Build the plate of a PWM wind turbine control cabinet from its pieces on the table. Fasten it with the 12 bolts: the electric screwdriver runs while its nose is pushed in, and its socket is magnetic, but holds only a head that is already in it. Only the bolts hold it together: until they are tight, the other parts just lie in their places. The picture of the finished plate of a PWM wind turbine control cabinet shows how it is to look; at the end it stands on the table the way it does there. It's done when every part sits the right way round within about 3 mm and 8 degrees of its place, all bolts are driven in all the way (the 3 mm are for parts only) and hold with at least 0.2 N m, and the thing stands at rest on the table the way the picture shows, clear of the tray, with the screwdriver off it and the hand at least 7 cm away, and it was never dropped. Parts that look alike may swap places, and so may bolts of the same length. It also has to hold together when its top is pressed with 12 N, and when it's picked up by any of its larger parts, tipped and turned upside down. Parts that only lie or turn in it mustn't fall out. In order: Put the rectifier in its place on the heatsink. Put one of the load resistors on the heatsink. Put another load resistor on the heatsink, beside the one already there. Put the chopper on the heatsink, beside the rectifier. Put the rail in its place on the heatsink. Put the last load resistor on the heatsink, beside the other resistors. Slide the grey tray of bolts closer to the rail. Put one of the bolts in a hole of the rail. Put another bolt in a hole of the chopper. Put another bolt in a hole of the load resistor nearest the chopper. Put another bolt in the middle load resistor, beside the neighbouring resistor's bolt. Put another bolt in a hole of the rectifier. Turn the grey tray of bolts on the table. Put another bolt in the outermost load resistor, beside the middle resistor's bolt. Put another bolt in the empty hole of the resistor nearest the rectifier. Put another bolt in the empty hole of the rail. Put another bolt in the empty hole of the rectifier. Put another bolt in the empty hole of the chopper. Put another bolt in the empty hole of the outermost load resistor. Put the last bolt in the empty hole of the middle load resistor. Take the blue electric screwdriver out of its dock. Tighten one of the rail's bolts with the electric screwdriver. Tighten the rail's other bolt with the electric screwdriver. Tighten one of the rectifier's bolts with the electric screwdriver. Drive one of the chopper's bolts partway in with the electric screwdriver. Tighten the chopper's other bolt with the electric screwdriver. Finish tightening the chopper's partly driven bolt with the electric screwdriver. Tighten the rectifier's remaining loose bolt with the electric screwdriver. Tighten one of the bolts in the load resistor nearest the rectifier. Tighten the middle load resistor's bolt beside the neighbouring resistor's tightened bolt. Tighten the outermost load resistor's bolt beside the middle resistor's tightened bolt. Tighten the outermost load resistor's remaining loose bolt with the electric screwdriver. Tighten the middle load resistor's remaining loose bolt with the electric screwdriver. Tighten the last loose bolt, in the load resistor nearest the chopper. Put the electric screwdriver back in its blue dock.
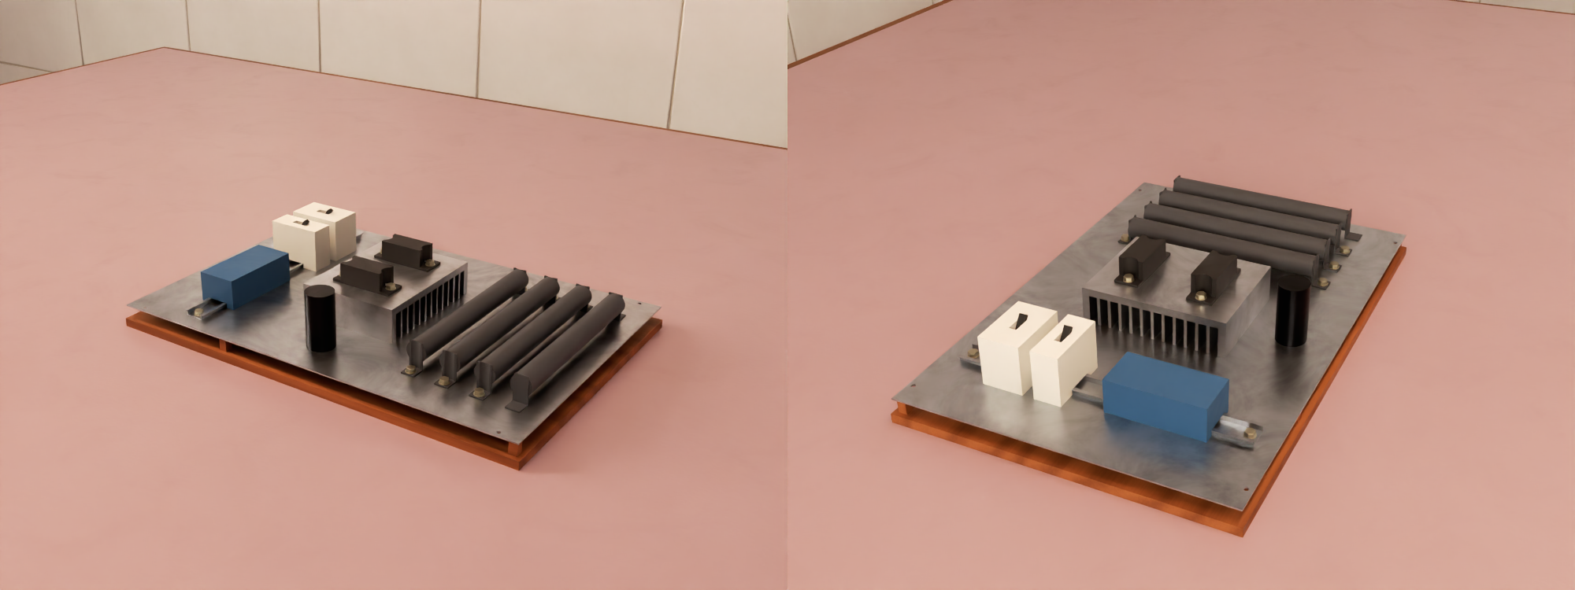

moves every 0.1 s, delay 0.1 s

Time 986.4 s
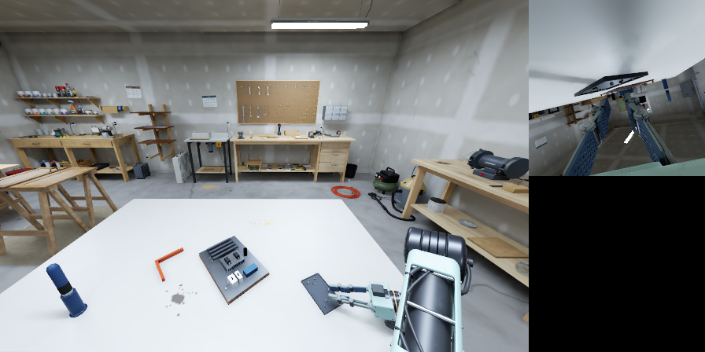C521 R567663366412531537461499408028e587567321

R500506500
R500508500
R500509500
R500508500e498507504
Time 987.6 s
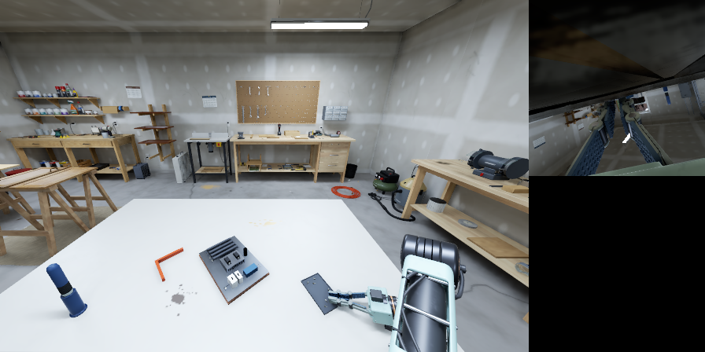C521 R567669366412530537462500408011e588573323

hold
hold
hold
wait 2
R500502500500500499495
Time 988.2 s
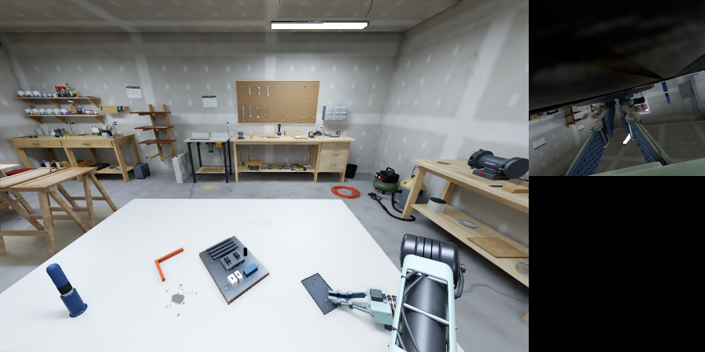C521 R567669366412530536462500408011e588573323

R500502500500500499495
R500502501500500500492
R501500501
R500502500
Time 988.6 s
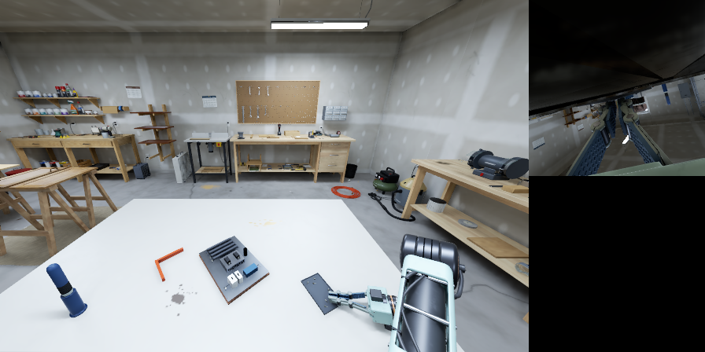C521 R567669366412530536462500407006e588573323

hold
hold
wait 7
R500500500
R500499500
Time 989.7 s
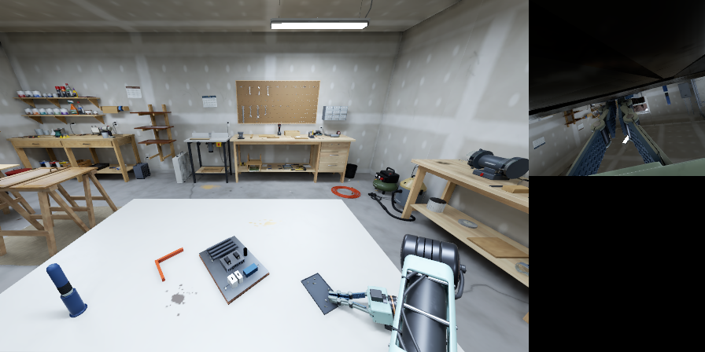C521 R567669366412530536462500408006e588573323

R500496500
R499493500500500499500
R497489501
R493485501501499498500
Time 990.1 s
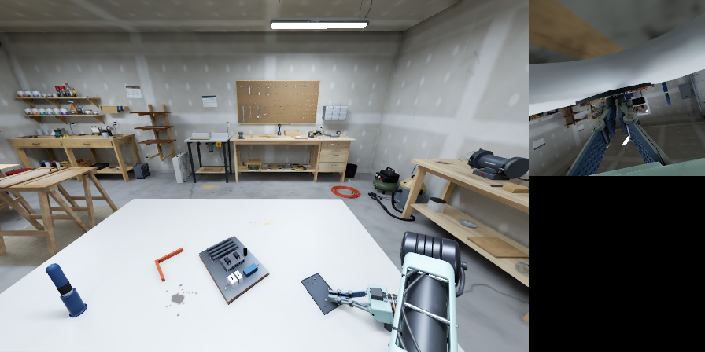C521 R567667366412531536462500408006e588571323

R487480502501499496500
R480476503502498493500
R472474505503497490500
R464476506503496488500
